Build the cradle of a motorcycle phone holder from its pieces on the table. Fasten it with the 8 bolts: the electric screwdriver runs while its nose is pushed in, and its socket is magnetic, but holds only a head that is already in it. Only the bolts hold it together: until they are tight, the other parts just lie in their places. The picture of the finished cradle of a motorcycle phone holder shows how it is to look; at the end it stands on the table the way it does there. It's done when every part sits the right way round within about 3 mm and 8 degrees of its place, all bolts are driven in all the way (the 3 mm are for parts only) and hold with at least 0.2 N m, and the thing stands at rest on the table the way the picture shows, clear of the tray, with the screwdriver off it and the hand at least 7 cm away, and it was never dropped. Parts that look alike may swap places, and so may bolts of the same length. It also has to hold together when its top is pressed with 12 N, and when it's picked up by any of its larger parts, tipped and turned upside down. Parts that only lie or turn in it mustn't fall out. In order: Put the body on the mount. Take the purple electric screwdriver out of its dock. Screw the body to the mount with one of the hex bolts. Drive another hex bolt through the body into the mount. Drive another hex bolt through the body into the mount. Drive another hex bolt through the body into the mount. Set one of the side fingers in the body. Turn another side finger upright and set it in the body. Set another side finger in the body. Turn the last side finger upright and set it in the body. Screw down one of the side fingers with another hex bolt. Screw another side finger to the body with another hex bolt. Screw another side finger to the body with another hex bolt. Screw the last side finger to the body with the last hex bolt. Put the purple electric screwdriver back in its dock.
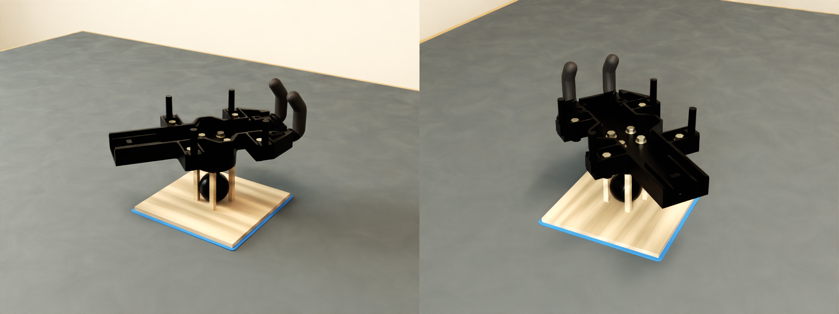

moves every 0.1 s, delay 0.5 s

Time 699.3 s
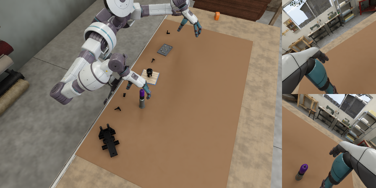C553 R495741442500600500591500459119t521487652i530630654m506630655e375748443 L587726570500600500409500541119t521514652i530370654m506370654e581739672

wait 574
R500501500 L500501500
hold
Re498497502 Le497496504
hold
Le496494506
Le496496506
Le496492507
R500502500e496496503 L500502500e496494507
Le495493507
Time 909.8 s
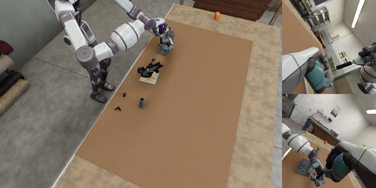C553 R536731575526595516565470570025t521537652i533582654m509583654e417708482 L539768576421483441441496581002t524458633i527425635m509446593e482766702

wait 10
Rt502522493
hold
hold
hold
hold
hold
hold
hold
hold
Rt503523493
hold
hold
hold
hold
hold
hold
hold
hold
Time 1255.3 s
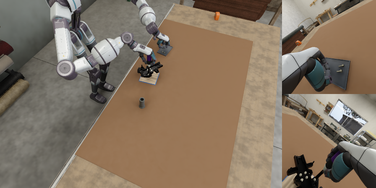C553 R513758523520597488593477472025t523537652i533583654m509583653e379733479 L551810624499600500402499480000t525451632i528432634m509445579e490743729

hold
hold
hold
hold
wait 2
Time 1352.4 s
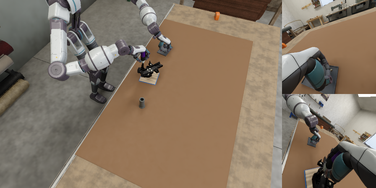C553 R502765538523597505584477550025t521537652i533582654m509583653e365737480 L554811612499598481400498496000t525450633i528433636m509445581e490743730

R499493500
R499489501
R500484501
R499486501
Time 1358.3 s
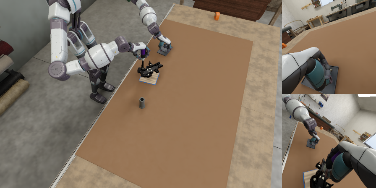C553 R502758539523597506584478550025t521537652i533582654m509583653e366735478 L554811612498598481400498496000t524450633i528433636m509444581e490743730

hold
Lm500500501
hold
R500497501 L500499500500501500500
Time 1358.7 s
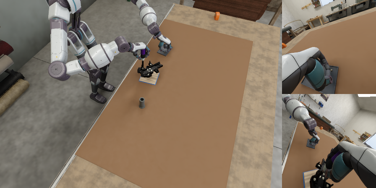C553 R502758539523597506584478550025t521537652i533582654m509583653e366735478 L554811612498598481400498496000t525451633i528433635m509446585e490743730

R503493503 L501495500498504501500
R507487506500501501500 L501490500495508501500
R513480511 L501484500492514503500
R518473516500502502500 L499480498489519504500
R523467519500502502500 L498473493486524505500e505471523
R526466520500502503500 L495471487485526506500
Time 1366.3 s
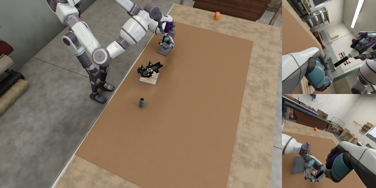C553 R546727574509599506592490539025t521537652i533582654m509583653e434728503 L539762575421482442441497581000t525451633i528433635m509444579e483763703

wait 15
Li502511493
hold
Rt503522493
hold
hold
hold
R499499500500499500500
R499500500500497500500
R500501500501494501500
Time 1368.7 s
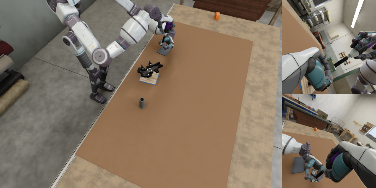C553 R546727574509599506592490539025t521537652i533582654m509583653e434728503 L539762575421482442441497581000t524450633i527433636m509444579e483763703

R501502500501491501500
R501502500501489501500
R500501500500491501500
R499500500500494501500
R499499501501497500500
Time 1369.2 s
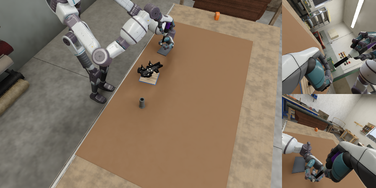C553 R545727575508599506590490541025t522537652i533582654m509583653e434728503 L539762575421482442441497581000t524450633i527433636m509444579e483763703

hold
hold
Rt502523492
hold
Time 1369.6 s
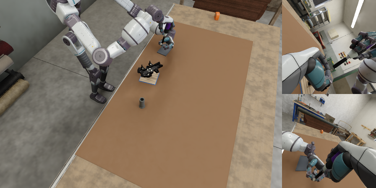C553 R546728575506600507584491553025t522537652i533582654m509583653e435727503 L539762575421482442441497581000t524450633i528433636m509444579e483763703

R500499500
hold
Rt502522493
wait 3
R491500498501500495500
R480502495503500488500
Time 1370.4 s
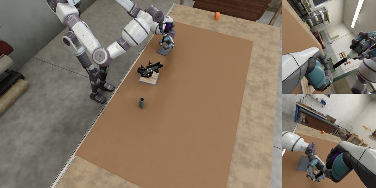C553 R545728575506599508583491554025t522537652i533582654m509583653e435727503 L539762575421482442441497581000t524450633i528433636m509444579e483763703

R479504494503500488500
R488502496502500493500 L498498499
R498501500
R502503502
R502503501
R499501499500498500500
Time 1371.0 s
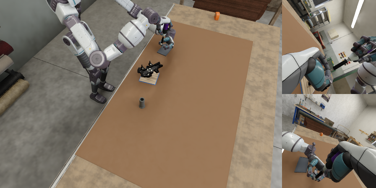C553 R541729574516598511582481554025t522537652i533582654m509583653e429731500 L540763575421482442441497581000t524450633i528433636m509444579e483763703

R496500499500497499500
R494500499500496497500
R492500499500495494500 Li502511492
R490501499499494491500
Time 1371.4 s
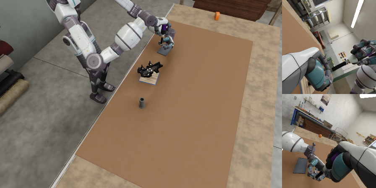C553 R540730574519597512581478554025t522537652i533582654m509583653e424735499 L539762575421482442441497581000t524450633i528433636m509444579e483763703

R488501500499493489500t501522493e478508491
R488501500499493489500
R491500500500495492500
R496500500500498496500
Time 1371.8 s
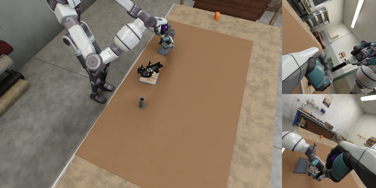C553 R539730573521597513578476557025t522537652i533582654m509583653e423735498 L539762575421482442441497581000t524450633i528433636m509444579e483763703

hold
hold
R500498500
hold
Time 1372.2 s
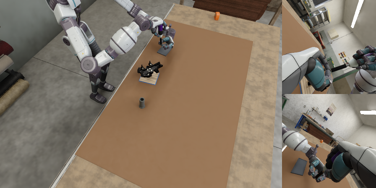C553 R535731573534593514568465564025t521537652i533582654m509583653e414739495 L539762575421483442441497581000t524450633i527433636m509444579e483763703

hold
L500501500t500496498i501506496
Lt500501500i500501500
Li500499500
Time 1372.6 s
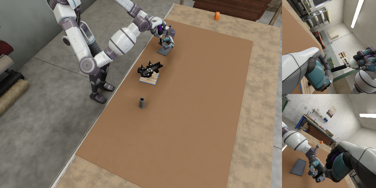C553 R535731573536592514567464565025t521537652i533582654m509583653e412740495 L539762575421482442441497581000t524450633i528433636m509444579e483763703

Lt500501500
Lt500501500i500498500
Lt500502500i500498500
Lt500504500i499496500
Lm500501505
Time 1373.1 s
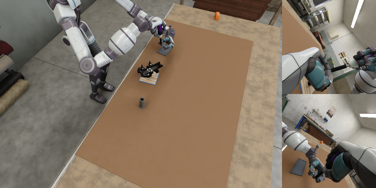C553 R535731573536592514567464565025t521537652i533582654m509583653e412740495 L539762575421483442441497581000t524451633i527433636m509444579e483763703

Lm500502509
Lm500502509
L499500500t500503500i500498500m500500507
L499501500i500497500m500500505
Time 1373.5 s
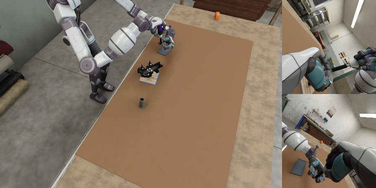C553 R535731573536592514567464565025t521537652i533582654m509583653e412740495 L539762575421482442441497581000t524452634i527431636m509444579e483763703

L500504500
L500508500m500500502e502499499
L500511500
L501512500m500500501
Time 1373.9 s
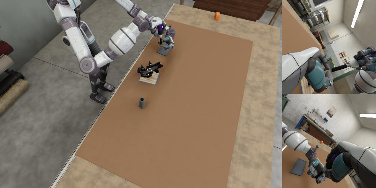C553 R535731573536592514567464565025t521537652i533582654m509583653e412740495 L539762575421482442441497581000t524455633i527428636m509446588e483763703

L501509500
L500504500
hold
hold
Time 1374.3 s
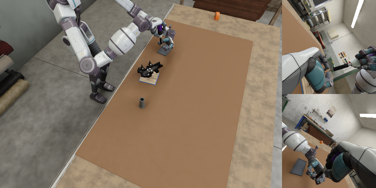C553 R534731573536592514567464565025t521537652i533582654m509583653e412740495 L539765575421482442441497581002t524458633i527425636m509446592e483763702

hold
hold
hold
hold
hold
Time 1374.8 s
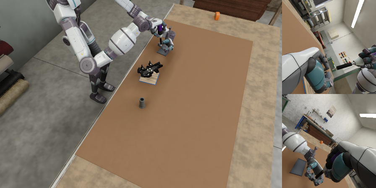C553 R534731573536592514567464565025t521537652i533582654m509583653e412740495 L540768575421482442441497581002t524458634i527425636m509446593e483764701

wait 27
R500498499500501501500 L500504500
R500496498499502502500 L500508501
R500496492498504503500 L501512503502500498500
R500497484497506504500 L502513506504500495500
R499501473497508506500 L504510512507500490500
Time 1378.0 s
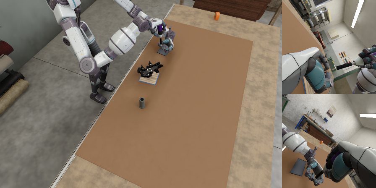C553 R535731573536592514567464565025t521537652i533582654m509583653e412740495 L540768575421482442441497581002t524458634i527425636m509446593e483764701

R499505465496509507500 L506505518511500485500
R498510458496510507500 L509497524514499480500
R498511455496510508500 L509492527516499477500e516466543
R497513456496510508500 L509489528517499475500
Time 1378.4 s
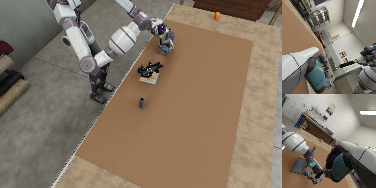C553 R535730571533594511571467563025t521537652i533582654m509583653e413738494 L540771576420485441441496581002t524458634i527425636m509446593e482764701

R497513458496509507500 L510487528518499474500
R498518466496508506500 L509488529518499475500
R499520474497506504500 L509487530518499475500
R500523485498504502500 L509487532519499475500
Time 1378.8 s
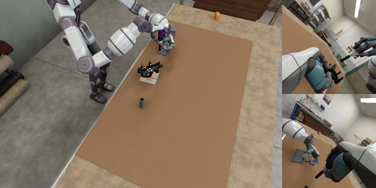C553 R534734556525597503581478554025t521537652i533582654m509583653e411735490 L543774583421512440440497580002t524458634i527425636m509446593e486758710

R499526493499502501500 L510489533519499475500
R499525499 L510489535519499476500
R499522500 L510490536519499476500
R500515500 L509493533519499476500
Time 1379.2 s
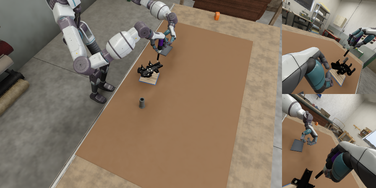C553 R533741539515599495589488545025t521537652i533582654m509583653e406732486 L547771595433553448438499578002t524458634i527425636m509446593e492743727

R500511500 L507499527520499477500e501474516
R500505500 L504505518518499479500
L502508511516499481500
L500510505512499486500
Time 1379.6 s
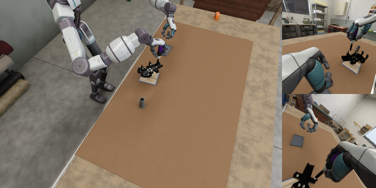C553 R532751536513599494590490543025t521537652i533582654m509583653e403735487 L552768610458584466436499577002t524458634i527425636m509446593e494726741

L500507500508500490500
L500505499505500495500
hold
hold
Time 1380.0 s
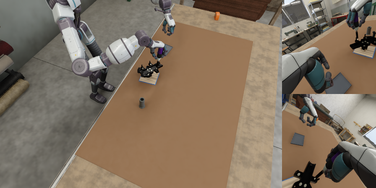C553 R532756536514599494590490543025t521537652i533582654m509583653e402737488 L555769621488599489434500576002t524458634i527425636m509446593e494716749

hold
hold
hold
hold
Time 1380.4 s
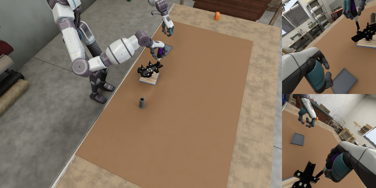C553 R532756536514599494590490543025t521537652i533582654m509583653e402737488 L556771622499600499434500575002t524458634i527425636m509446593e494716748

hold
hold
hold
hold
hold
hold
hold
hold
hold
hold
hold
hold
Rt502523492
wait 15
R500501499
R500503498
R500505498
R500505499
R500505500
R500504500
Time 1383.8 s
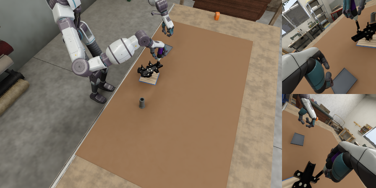C553 R532756536514599494590490543025t521537652i533582654m509583653e402737488 L556772622500600500434500575002t524458634i527425636m509446593e494716747

R500503500
hold
R500501500
hold
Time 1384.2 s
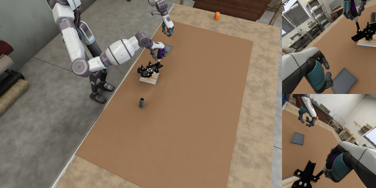C553 R533758536514599494590490543025t521537652i533582654m509583653e401738488 L556772622499600500434500575002t524458634i527425636m509446593e494716747

R500500501
R500500501
R500500500
R499500498501500498500
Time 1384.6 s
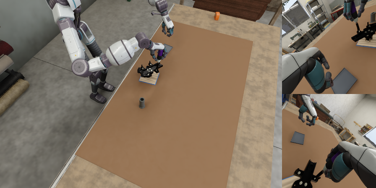C553 R533759536514599494590490543025t521537652i533582654m509583653e401738488 L556772622499600500434500575002t524458634i527425636m509446593e494716747

R497500497502500497500
R495500496503500496500
R495498496503500496500
R494500496503500496500
